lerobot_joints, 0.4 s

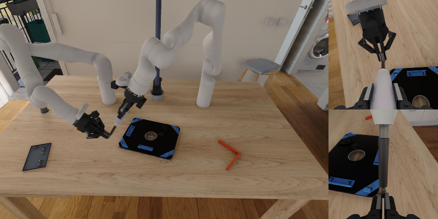R joints -57 63 -63 110 5 36 92, 479 -235 118, 7 76 -64, 100 -9 0, 3. L joints 29 36 -12 69 -19 62 79, 491 -129 274, -6 -46 -88, -95 30 -10, 30. Camera 1072 28 783, -77 2 -64, 0 100 4
{"right_j1.pos": -56.7, "right_j2.pos": 63.0, "right_j3.pos": -62.5, "right_j4.pos": 110.0, "right_j5.pos": 4.8, "right_j6.pos": 36.2, "right_j7.pos": 92.4, "right_grip.pos": 3, "left_j1.pos": 28.9, "left_j2.pos": 36.4, "left_j3.pos": -11.5, "left_j4.pos": 69.0, "left_j5.pos": -19.3, "left_j6.pos": 62.1, "left_j7.pos": 78.7, "left_grip.pos": 35}

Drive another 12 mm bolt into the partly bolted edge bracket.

{"right_j1.pos": -56.7, "right_j2.pos": 62.9, "right_j3.pos": -62.6, "right_j4.pos": 110.0, "right_j5.pos": 4.8, "right_j6.pos": 36.2, "right_j7.pos": 92.4, "right_grip.pos": 0, "left_j1.pos": 29.0, "left_j2.pos": 36.7, "left_j3.pos": -11.7, "left_j4.pos": 69.3, "left_j5.pos": -19.3, "left_j6.pos": 61.2, "left_j7.pos": 78.8, "left_grip.pos": 0}
